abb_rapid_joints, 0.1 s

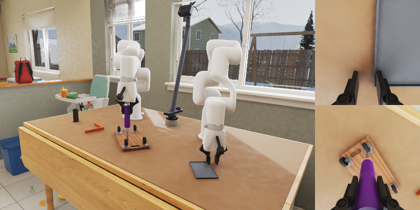R joints 46 26 -6 85 2 68 15, 513 69 218, 2 1 -100, 43 -90 1, 31. L joints -64 6 33 149 -8 26 19, 382 516 32, 0 0 -100, 68 -73 0, 30. Camera 1305 929 500, -76 -62 -21, -64 77 2
T_ROB_R: MoveAbsJ [46.5,25.8,-6.2,84.6,2.1,68.4,14.9], vmax, fine, tool0;
T_ROB_R: g_MoveTo 31.2;
T_ROB_L: MoveAbsJ [-64.5,6.2,33.4,149.4,-8.1,25.7,19.0], vmax, fine, tool0;
T_ROB_L: g_MoveTo 30.0;

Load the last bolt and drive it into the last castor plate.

T_ROB_R: MoveAbsJ [46.5,25.9,-6.2,85.7,2.1,67.5,14.9], vmax, fine, tool0;
T_ROB_R: g_MoveTo 0.0;
T_ROB_L: MoveAbsJ [-64.4,6.5,33.2,149.6,-8.5,25.4,19.2], vmax, fine, tool0;
